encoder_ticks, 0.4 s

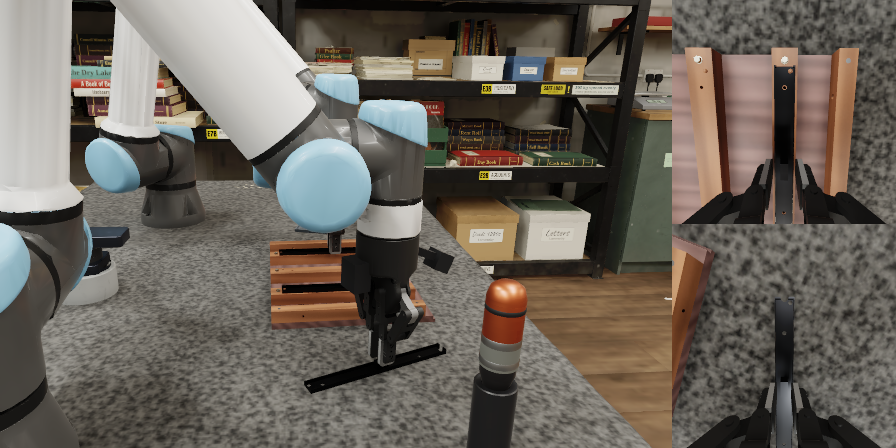R joints 4 8 133 141 90 -18, 454 -257 38, -1 0 -100, 38 -92 0, 15. L joints 26 13 122 135 90 28, 424 96 57, -1 0 -100, -4 100 0, 24. Camera 337 -841 379, 9 95 -30, 100 -9 1
2095,2143,3561,3653,3070,1838,15,2342,2196,3441,3585,3074,2368,24

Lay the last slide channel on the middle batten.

2095,2155,3566,3672,3070,1837,0,2341,2196,3441,3585,3074,2368,24
